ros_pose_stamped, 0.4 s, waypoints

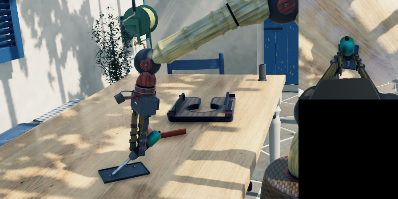R 555 120 81, 18 2 -98, -70 71 -11, 30. Base. Camera 21 1320 591, 36 -89 -26, -93 -36 -8
pose: {position: {x: 0.5551, y: 0.1201, z: 0.0806}, orientation: {x: -0.381, y: 0.920, z: -0.026, w: 0.085}}
gripper: {position: 0.0297}
base: {forward: 0.0000, left: 0.0000, turn_left: 0.000}

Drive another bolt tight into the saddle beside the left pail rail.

pose: {position: {x: 0.5633, y: 0.1210, z: 0.0806}, orientation: {x: -0.284, y: 0.953, z: 0.102, w: 0.032}}
gripper: {position: 0.0000}
base: {forward: 0.0000, left: 0.0004, turn_left: 0.000}
